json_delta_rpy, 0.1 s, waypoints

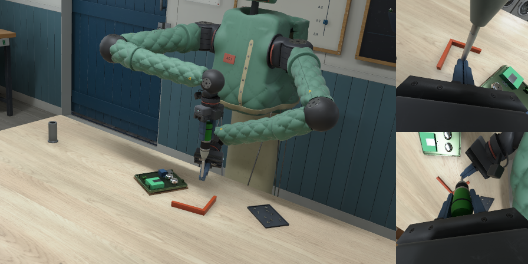R 639 176 253, 1 0 -100, -98 18 -1, 37. L 630 172 81, 82 30 -49, 34 -94 0, 1. Base. Camera 2083 1066 898, -79 -51 -35, -57 82 9

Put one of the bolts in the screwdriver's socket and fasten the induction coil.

{"right": {"position": {"x": -2.8, "y": 0.5, "z": 11.1}, "rotation": {"roll": -0.2, "pitch": 0.2, "yaw": 0.9}, "grip": 0.24}, "left": {"position": {"x": 0.2, "y": -0.6, "z": 1.6}, "rotation": {"roll": -0.5, "pitch": 0.2, "yaw": 0.1}}, "base": {"forward": 0.0, "left": 0.2, "turn_left": 0.0}}
